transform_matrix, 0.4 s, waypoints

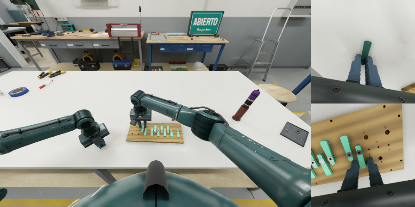R 497 78 24, -1 -1 -100, 4 100 -1, 19. L 384 281 14, 1 1 -100, 65 -76 0, 10. Base. Head 0 42. Camera 113 0 547, 74 0 -67, 0 -100 0
right matrix: -0.999 0.043 -0.008 0.497 0.043 0.999 -0.006 0.078 0.008 -0.007 -1.000 0.024; gripper: 0.019
left matrix: 0.763 0.646 0.012 0.384 0.646 -0.763 0.006 0.281 0.013 0.004 -1.000 0.014; gripper: 0.010
base: 0.000 0.000 0.000
head: 0.003 0.733

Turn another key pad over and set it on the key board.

right matrix: -0.999 0.043 -0.009 0.496 0.043 0.999 0.002 0.077 0.009 0.001 -1.000 0.043
left matrix: 0.763 0.646 0.021 0.385 0.646 -0.764 -0.003 0.281 0.014 0.016 -1.000 0.032; gripper: 0.000
